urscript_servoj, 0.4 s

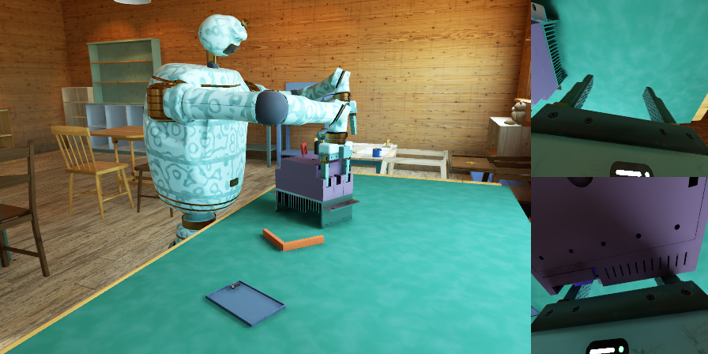R joints 98 2 -96 76 120 -101 -49, 500 42 144, 0 0 -100, 44 90 0, 85. L joints 72 75 -46 114 129 -120 52, 453 383 254, 17 -8 -98, 42 91 0, 85. Torso joints 281. Base. Camera 800 -1144 445, -41 88 -23, 91 41 -1
servoj([1.7062, 0.0396, -1.6794, 1.3340, 2.1010, -1.7566, -0.8498]) # right
rq_move(58) # right
servoj([1.2530, 1.3132, -0.8112, 1.9922, 2.2528, -2.0949, 0.9053]) # left
rq_move(58) # left
set_torso([0.281])
set_base([0.000, 0.000, 0.0000])

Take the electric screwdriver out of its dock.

servoj([1.7093, 0.0435, -1.6737, 1.3345, 2.1112, -1.7605, -0.8519]) # right
rq_move(55) # right
